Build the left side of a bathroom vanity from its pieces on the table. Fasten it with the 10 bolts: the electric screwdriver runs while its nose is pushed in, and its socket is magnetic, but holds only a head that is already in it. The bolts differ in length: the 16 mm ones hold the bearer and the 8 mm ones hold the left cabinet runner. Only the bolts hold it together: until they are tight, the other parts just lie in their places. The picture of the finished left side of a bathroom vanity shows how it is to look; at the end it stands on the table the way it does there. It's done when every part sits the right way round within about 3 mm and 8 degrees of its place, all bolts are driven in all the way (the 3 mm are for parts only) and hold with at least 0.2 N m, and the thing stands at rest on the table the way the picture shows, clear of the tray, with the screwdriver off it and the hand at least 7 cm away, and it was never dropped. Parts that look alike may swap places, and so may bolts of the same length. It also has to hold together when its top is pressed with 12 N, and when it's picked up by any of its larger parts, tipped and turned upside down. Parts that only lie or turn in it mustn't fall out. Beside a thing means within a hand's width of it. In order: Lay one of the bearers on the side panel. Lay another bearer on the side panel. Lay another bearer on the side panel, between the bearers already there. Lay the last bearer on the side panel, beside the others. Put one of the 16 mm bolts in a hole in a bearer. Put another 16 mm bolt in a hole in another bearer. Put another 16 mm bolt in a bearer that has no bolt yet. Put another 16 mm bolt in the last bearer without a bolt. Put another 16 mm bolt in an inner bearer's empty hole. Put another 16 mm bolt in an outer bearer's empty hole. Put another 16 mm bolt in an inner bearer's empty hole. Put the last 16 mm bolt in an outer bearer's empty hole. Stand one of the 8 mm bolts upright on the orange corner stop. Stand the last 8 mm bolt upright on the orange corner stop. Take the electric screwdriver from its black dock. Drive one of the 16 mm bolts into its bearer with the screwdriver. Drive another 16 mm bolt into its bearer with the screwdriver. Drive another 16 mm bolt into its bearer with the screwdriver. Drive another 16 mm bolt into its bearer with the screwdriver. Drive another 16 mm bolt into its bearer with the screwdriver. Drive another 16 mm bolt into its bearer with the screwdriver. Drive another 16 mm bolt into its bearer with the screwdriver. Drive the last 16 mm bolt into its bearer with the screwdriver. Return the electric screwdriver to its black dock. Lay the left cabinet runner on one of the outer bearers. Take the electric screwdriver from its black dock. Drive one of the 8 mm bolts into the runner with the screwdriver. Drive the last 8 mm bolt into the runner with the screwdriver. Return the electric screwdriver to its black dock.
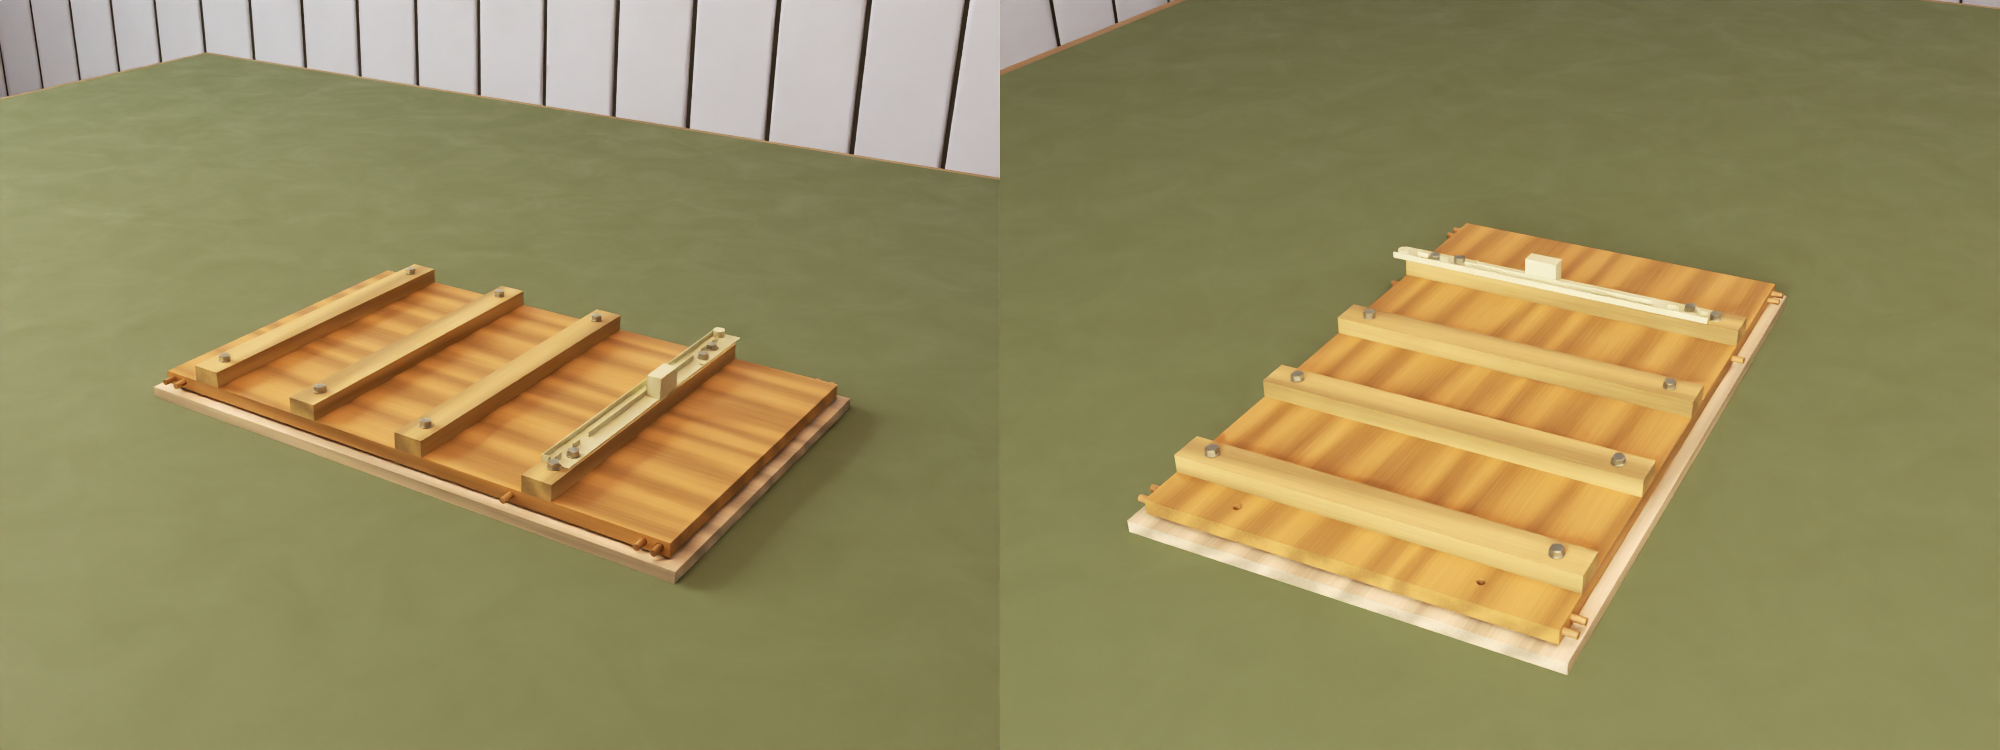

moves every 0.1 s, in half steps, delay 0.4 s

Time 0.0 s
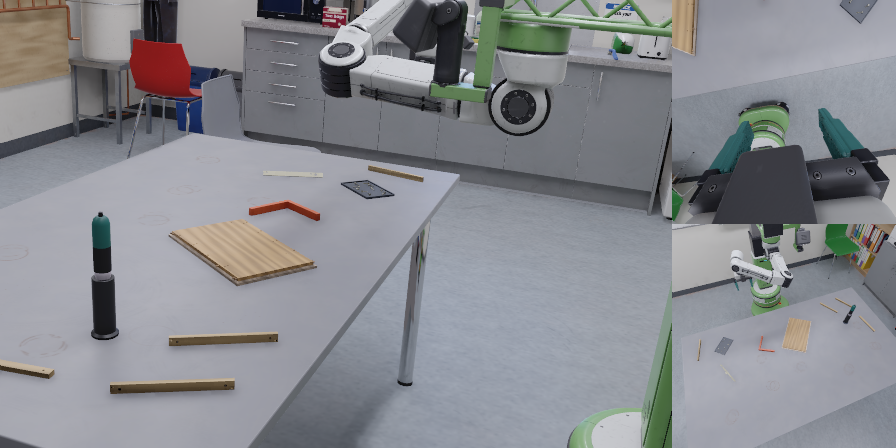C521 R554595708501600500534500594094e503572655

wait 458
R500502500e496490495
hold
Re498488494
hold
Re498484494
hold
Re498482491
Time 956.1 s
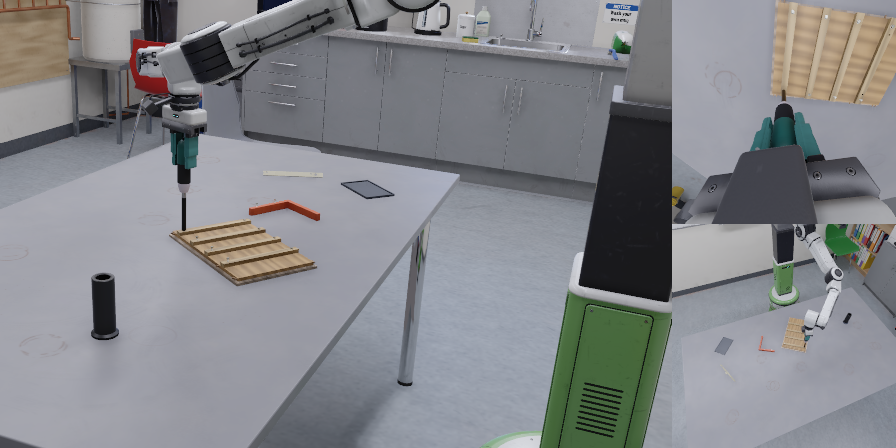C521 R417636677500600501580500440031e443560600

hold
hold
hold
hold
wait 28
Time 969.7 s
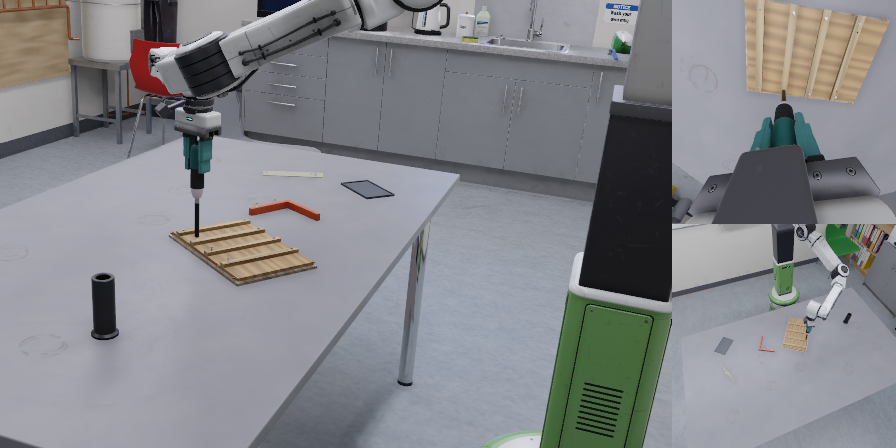C521 R427634663500600501581500442031e444563583

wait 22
R502506499
R502508499
R502510499
R502510499
R502510499
R502510499
hold
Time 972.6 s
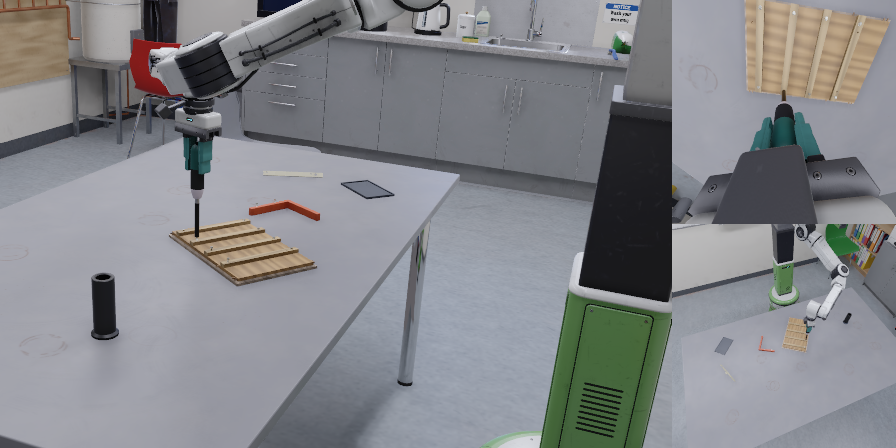C521 R427634663500600501581501442031e444563583

hold
hold
R500508500
hold
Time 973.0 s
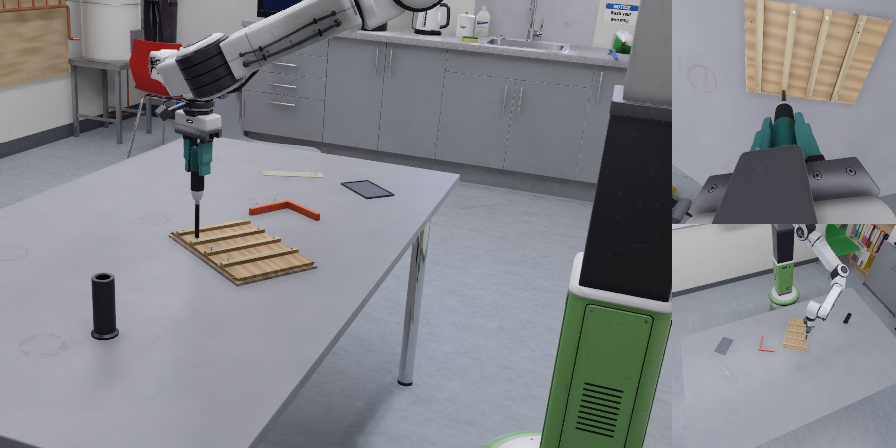C521 R427635663500600501581501442031e445564583

R503508500
hold
R502506499
hold
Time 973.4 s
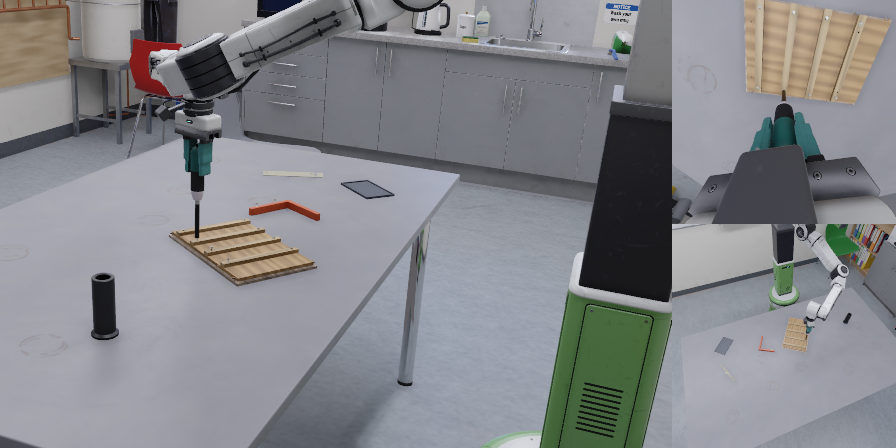C521 R427635663500600500581500442031e444564583

R500508500
R501508502
hold
hold
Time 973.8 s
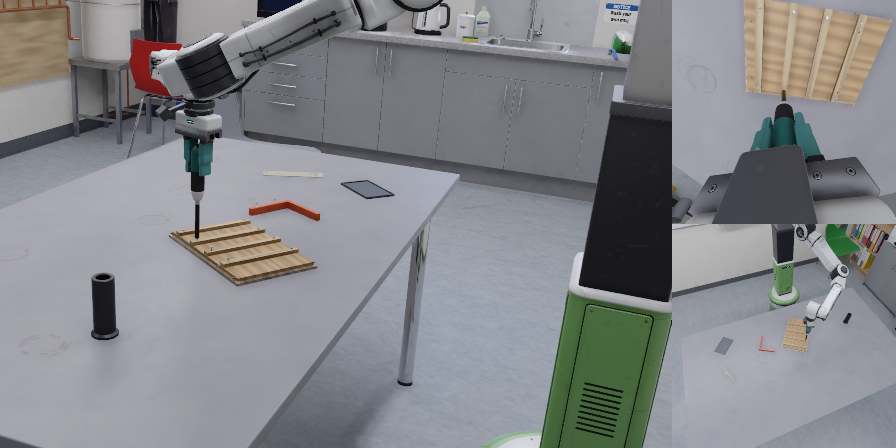C521 R427635663500600500581500442031e444564583

hold
R502508499
hold
hold
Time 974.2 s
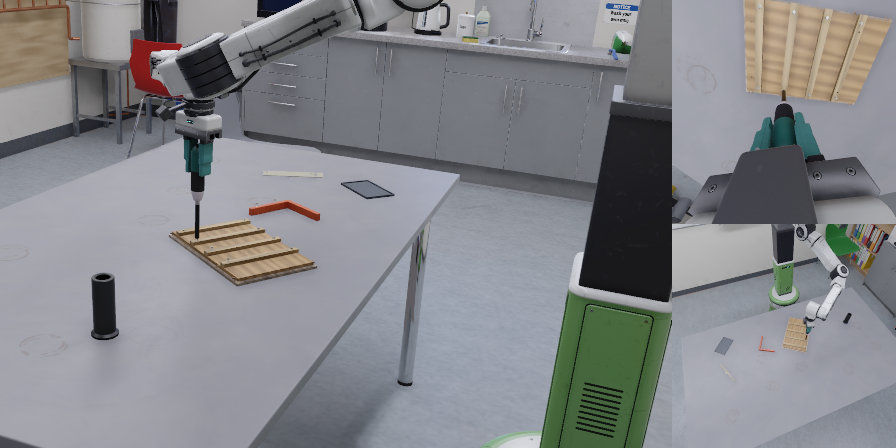C521 R427635663500600500581500442031e444564584

R500508500
hold
hold
hold
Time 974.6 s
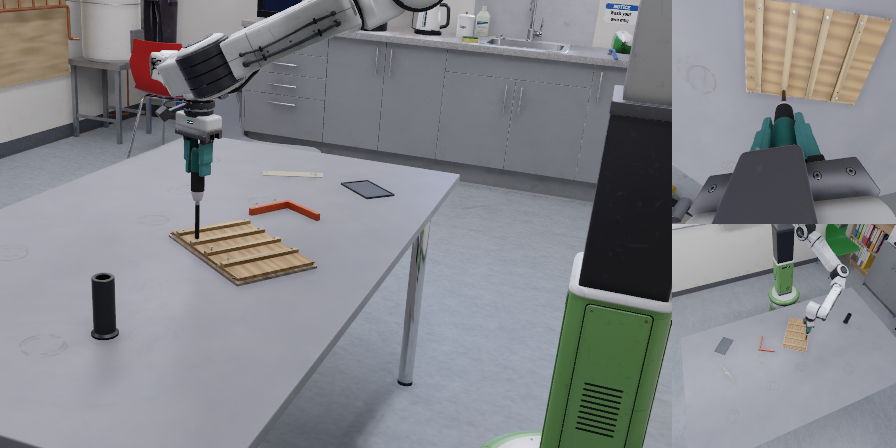C521 R427636663500600500581500442031e445564584

hold
R500508500
hold
hold
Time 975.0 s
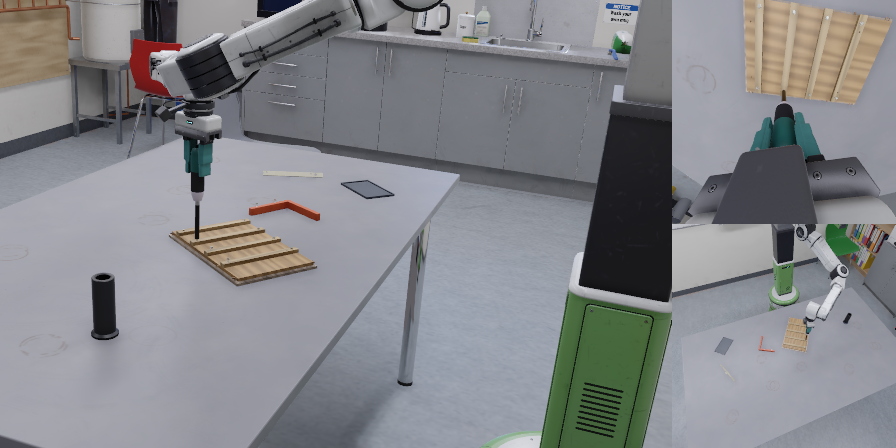C521 R427636663500600500581500442031e445564584

hold
hold
hold
R502508499
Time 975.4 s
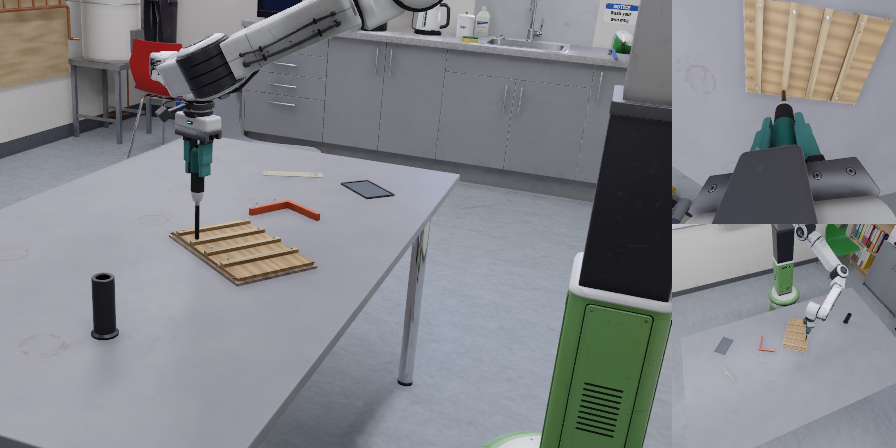C521 R427636663500600500581500442031e445564584

hold
hold
hold
hold
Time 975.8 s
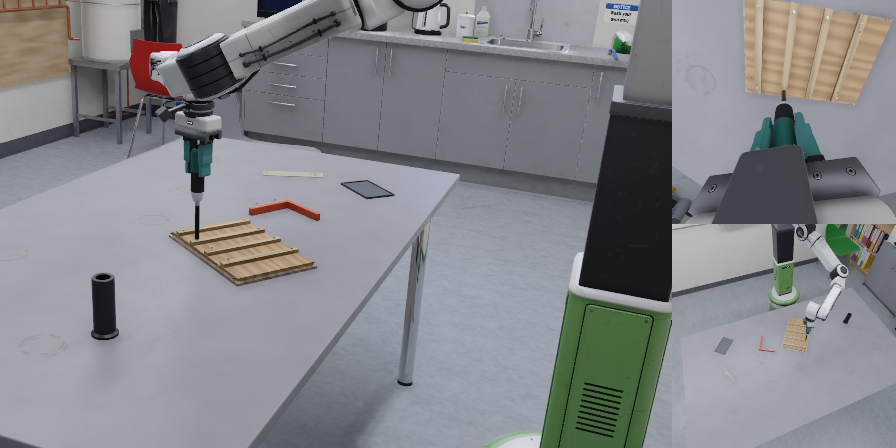C521 R427636663500600500581500442031e445564584

hold
R500508500
hold
hold
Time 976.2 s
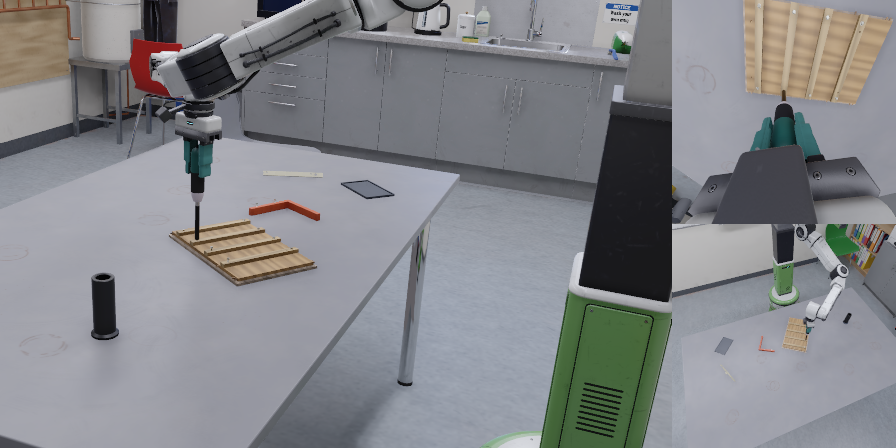C521 R427636663500600500581500442031e445564584

hold
R502508499
hold
R500508500
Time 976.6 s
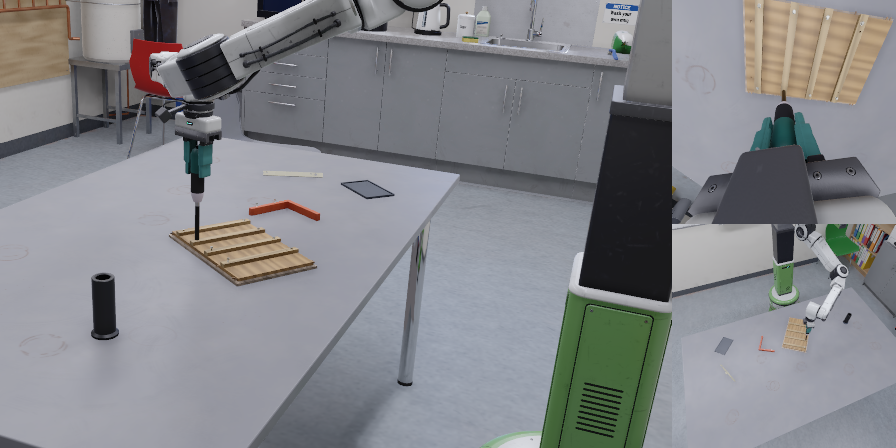C521 R427636663500600500581500442031e445564584

hold
hold
hold
hold
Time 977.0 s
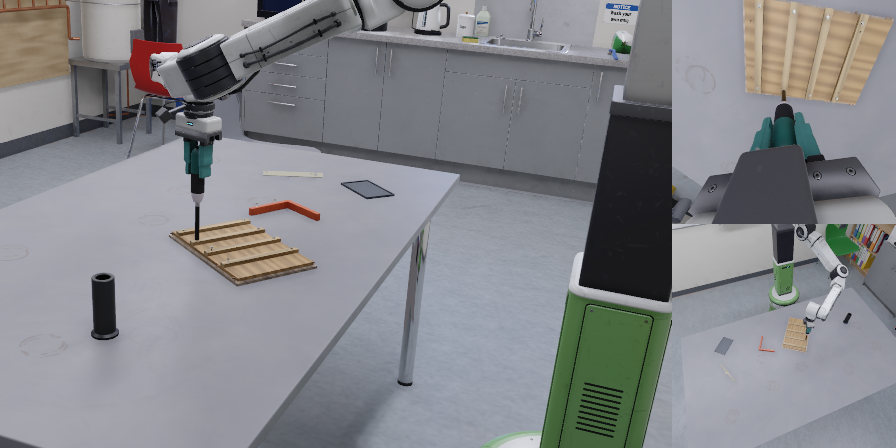C521 R427636663500600500581500442031e445564584

hold
hold
hold
R500502500
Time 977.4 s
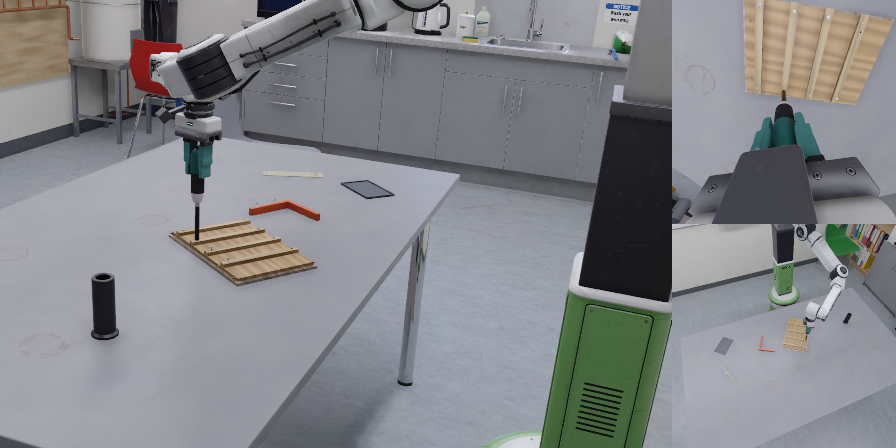C521 R427637663500600500582500442030e445564584

R500498500
R500494500500500500500
hold
hold
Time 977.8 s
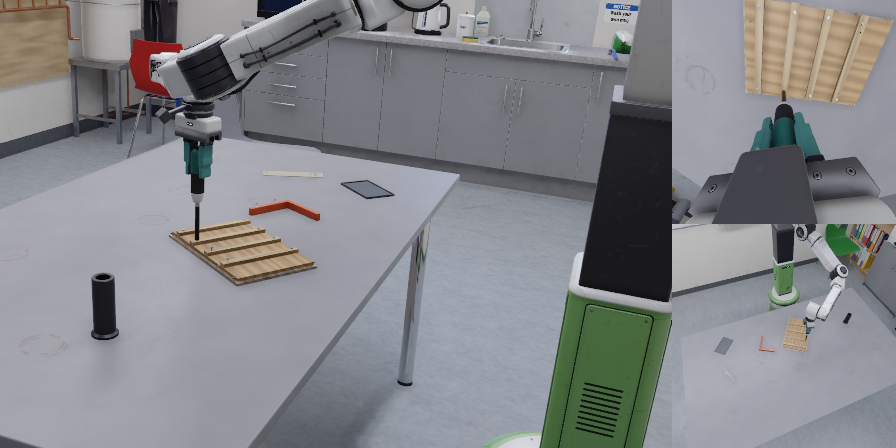C521 R427636663500600500581500442030e445564584

hold
hold
hold
hold
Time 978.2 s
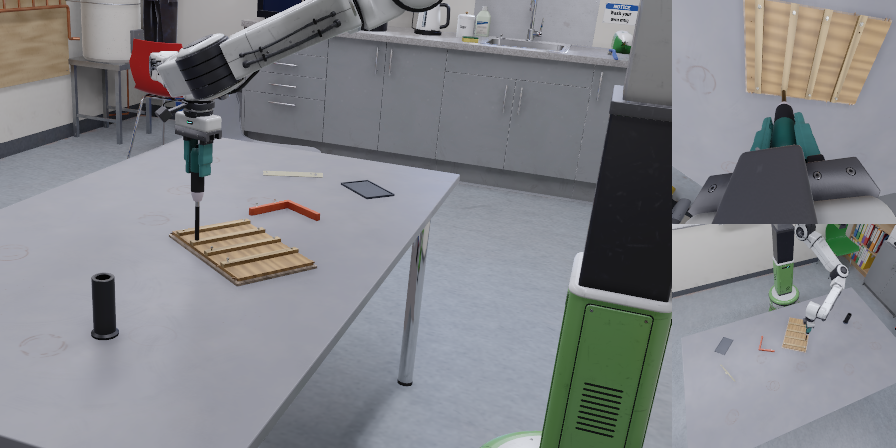C521 R427636663500600500581500442030e445564584

hold
hold
hold
hold
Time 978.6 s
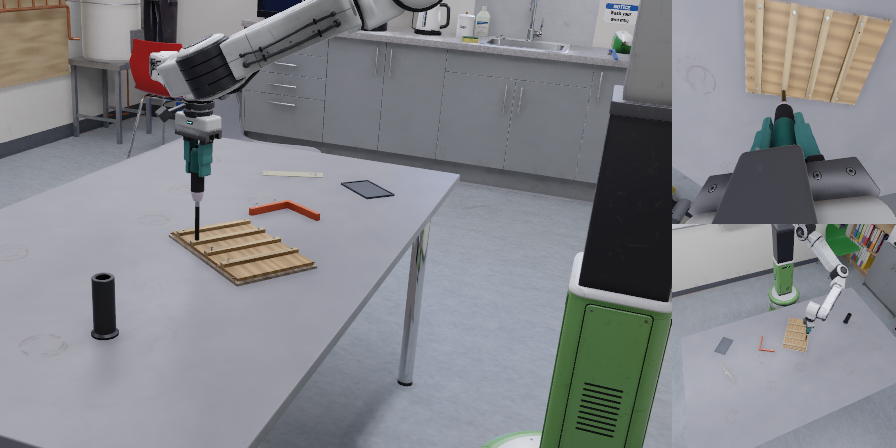C521 R427636663500600500581500442030e445564584

hold
hold
hold
hold
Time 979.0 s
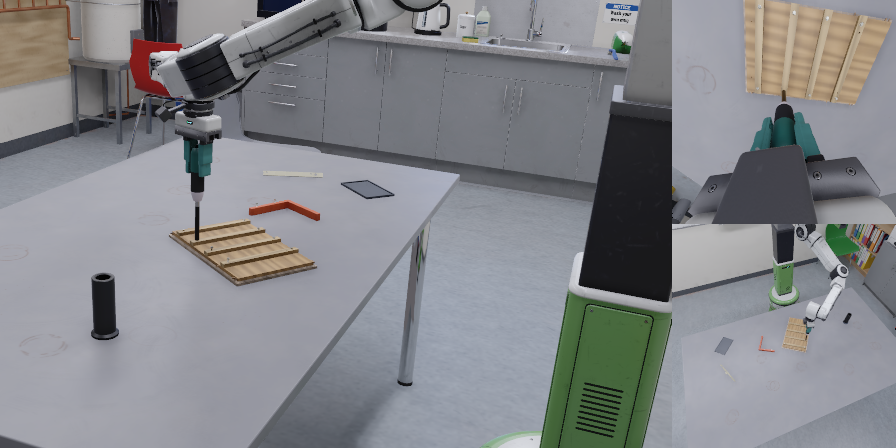C521 R427636663500600500581500442030e445564584

hold
hold
hold
hold
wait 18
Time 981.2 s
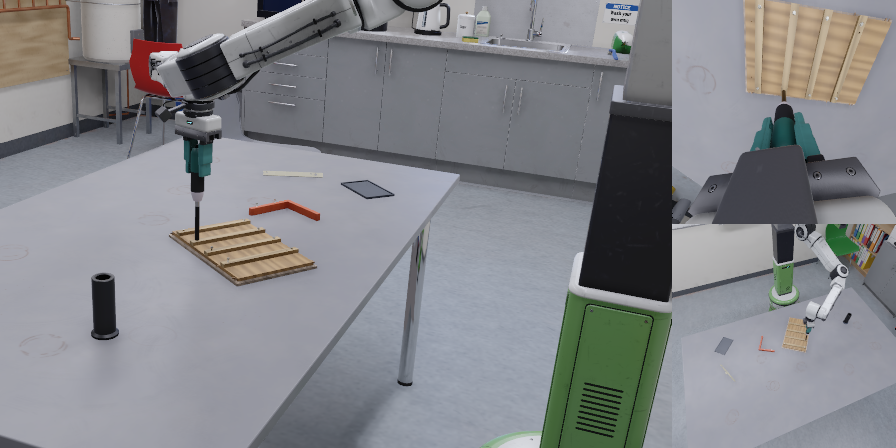C521 R427636663500600500581500442030e445564584

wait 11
R500498500
hold
R503498492507500505500
R510498484511500509500e506504455
R514500480513500512500
R514500480513500512500
R514500480513500512500
R514500480515500511500
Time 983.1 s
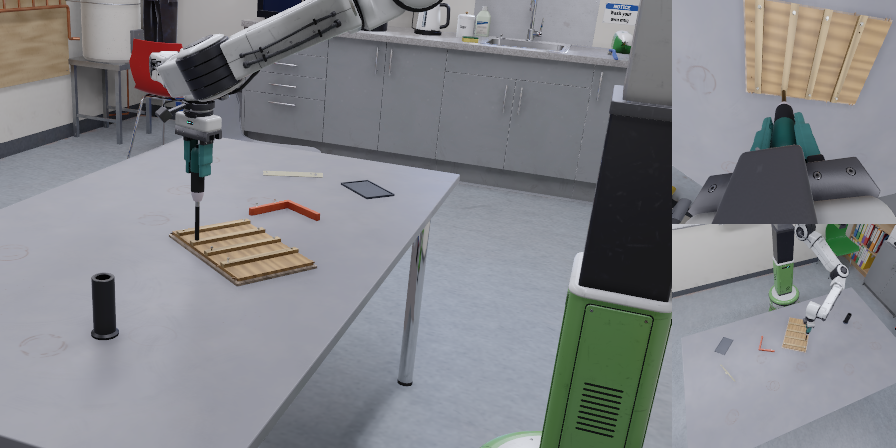C521 R428636662498600503581503442030e445565579

R514500480515500514500
R517502480513500512500
R517502480513500512500
R517504480515500511500
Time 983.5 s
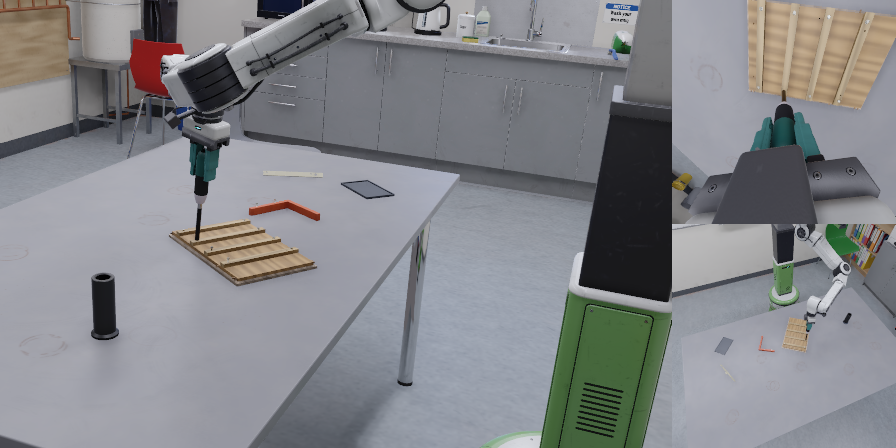C521 R431636658490599514580516443030e449568567

R514506480515500511500
R512506484514500509500
R508502491508500506500
hold
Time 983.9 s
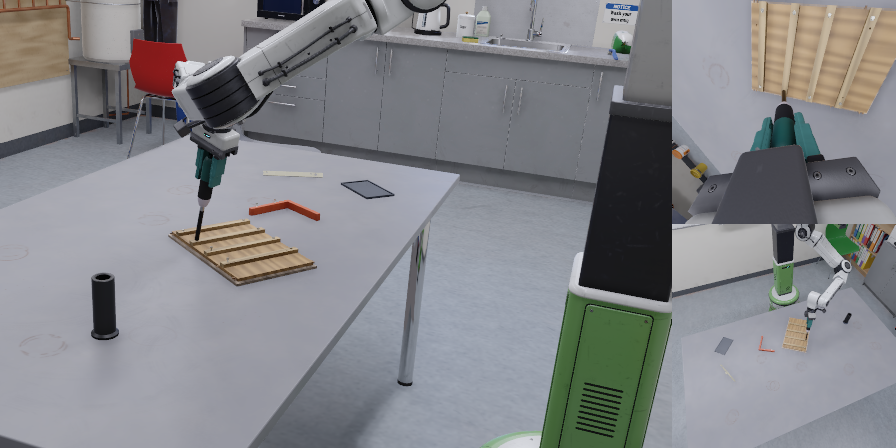C521 R434637654481595524578530446030e456571556

R503494497
R502488496
R503474495497500497500
R503460495492500491500
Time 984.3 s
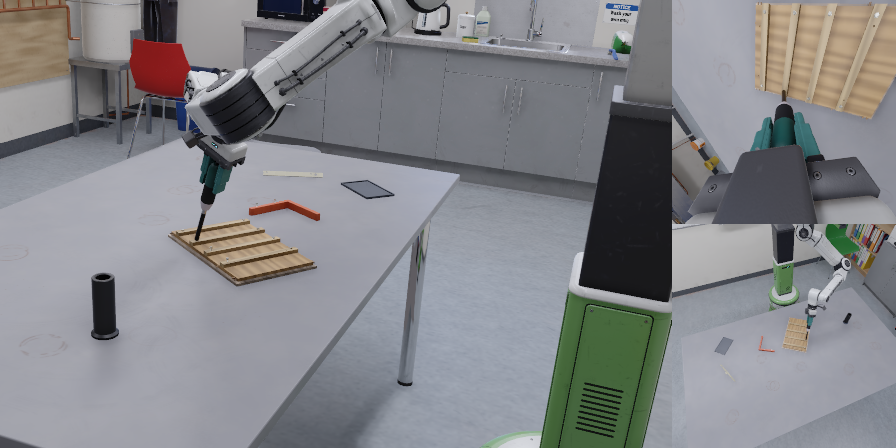C521 R436639651475592532577538448030e460573551

R503456495480498483500
R502458499470498478500
R503470503466498474500
R504484505468498472500
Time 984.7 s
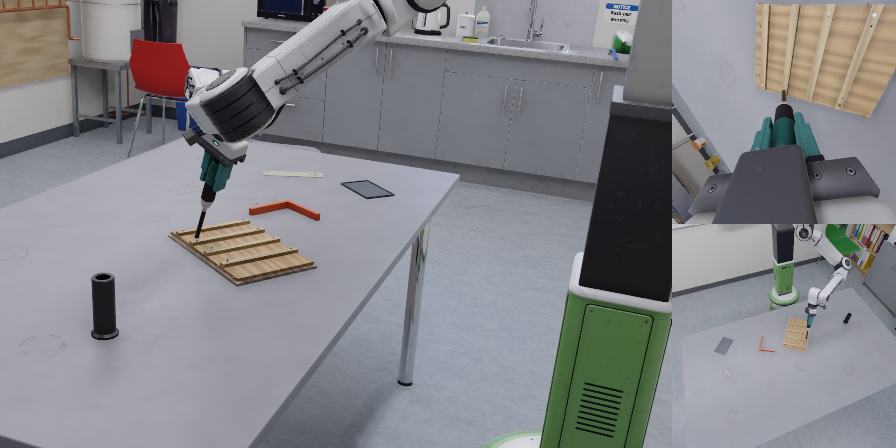C521 R437635650477592530577536448030e458571551

R504502505476498481500
R503516503486498491500
R500516500
R500510500
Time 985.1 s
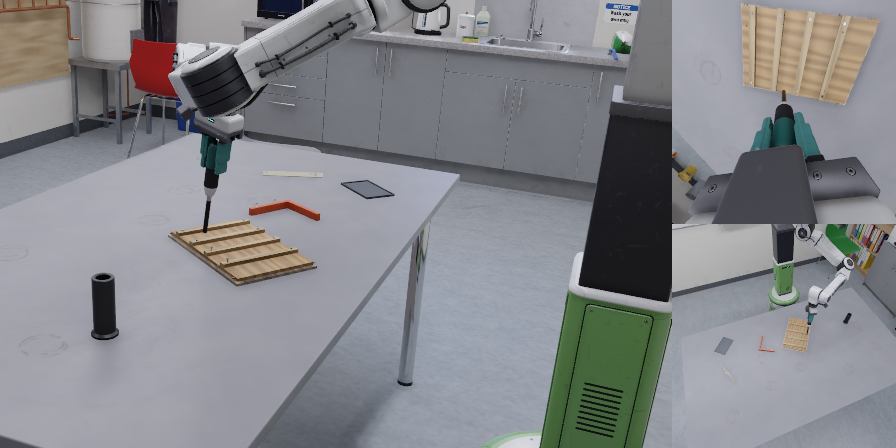C521 R437628650493599510582511444030e448563564

hold
hold
hold
hold
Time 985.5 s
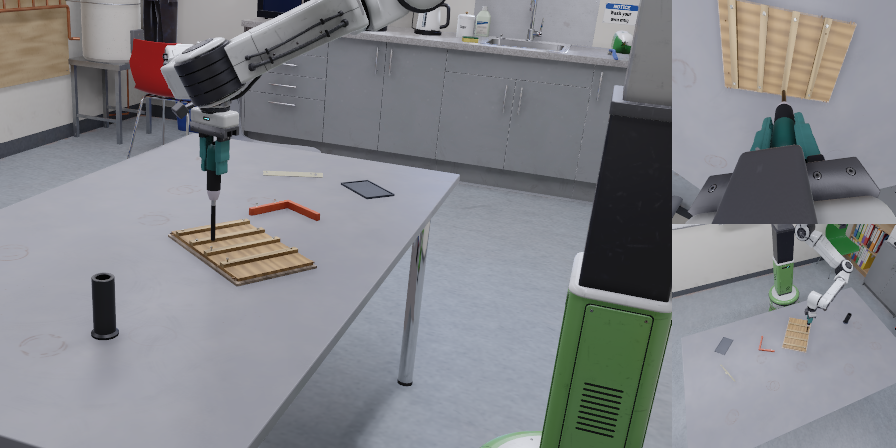C521 R438631650500600501583500444030e447564568

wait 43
R499498498
R499502496
R498506494
R496506495e499494498
R497504497
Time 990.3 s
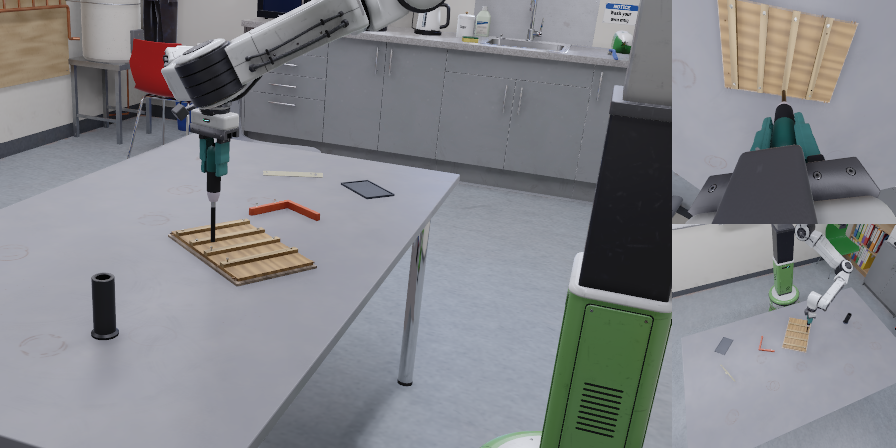C521 R438631650500600501583500444030e447564568

R499502498
R502502499
R502502499
hold
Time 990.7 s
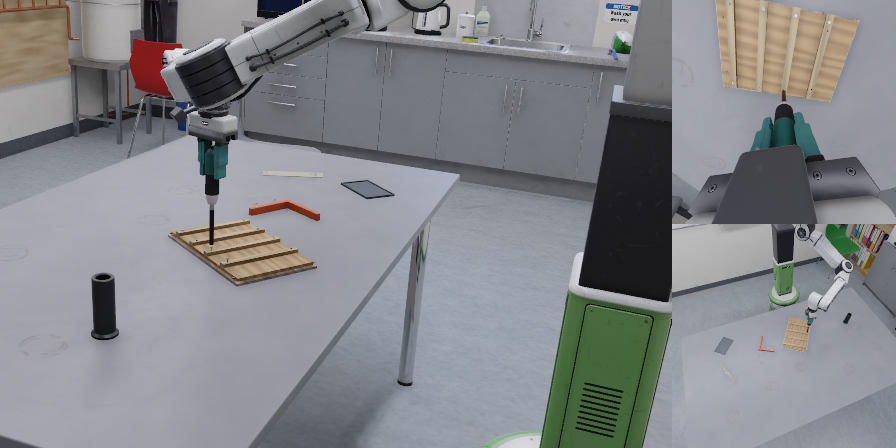C521 R437632649500600501583500444030e447564567

R502500499
hold
hold
R500498500
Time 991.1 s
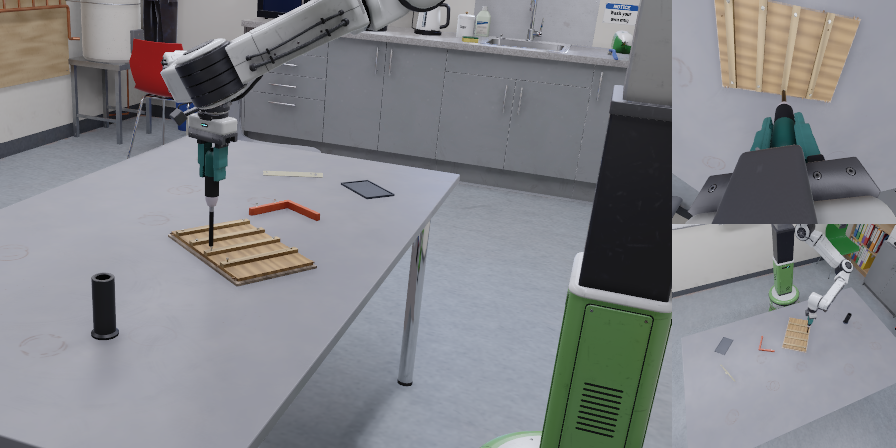C521 R437633649500600501583500444030e448564567

R500500500
hold
R501502502
hold
hold
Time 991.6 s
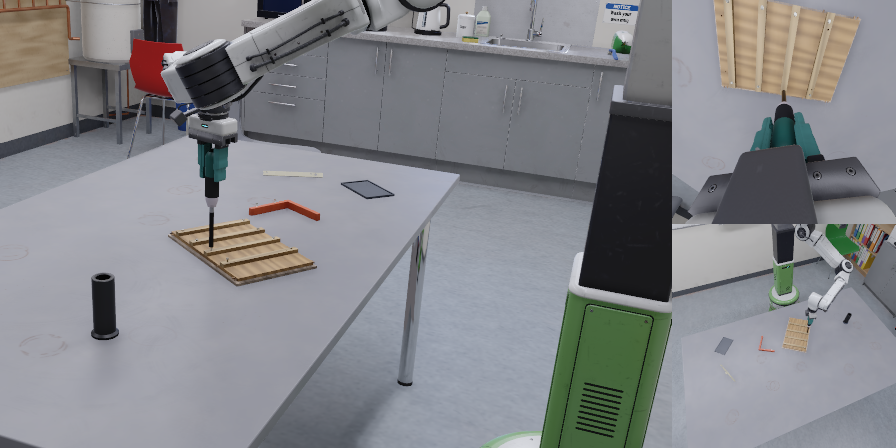C521 R437634649500600501583500444030e448564567

hold
hold
hold
hold
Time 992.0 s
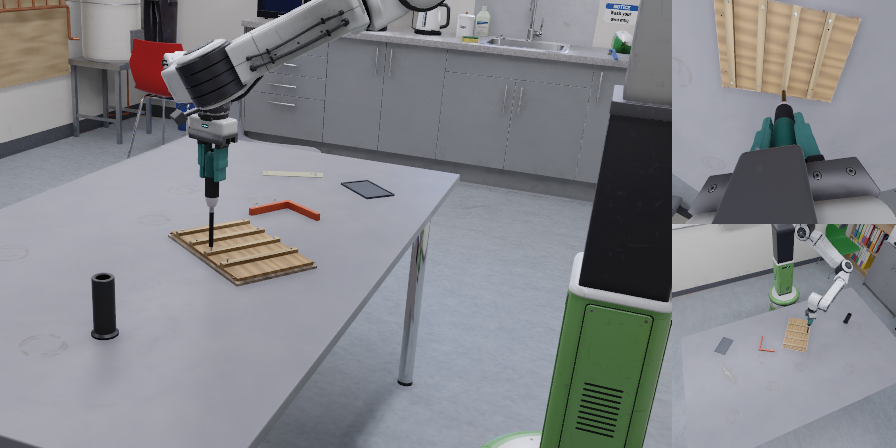C521 R437634649500600501583500444030e448564568

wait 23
R500504500
R500506500
R502508499
R502510499
R502510499
